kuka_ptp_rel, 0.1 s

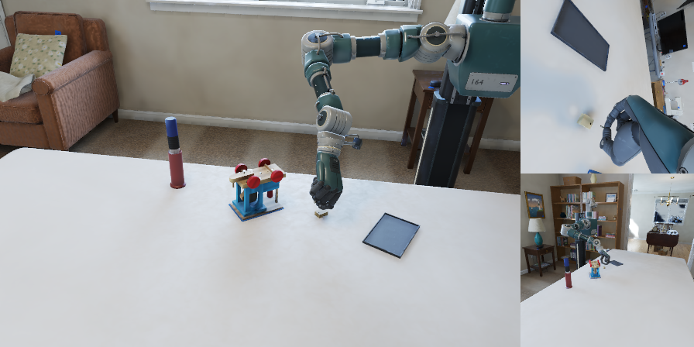R joints 36 85 -56 100 59 -39 -12, 498 -473 42, 11 -47 -88, 86 49 -16, 0, tips 18 40 106, 20 53 108, 7 45 63, -10 43 56, -22 41 51. Torso joints 633. Base. Camera 1397 -486 662, -85 -13 -51, -15 99 1

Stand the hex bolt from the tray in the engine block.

PTP_REL {A1 -0.30, A2 0.03, A3 -0.11, A4 0.63, A5 -2.35, A6 -0.05, A7 1.64}
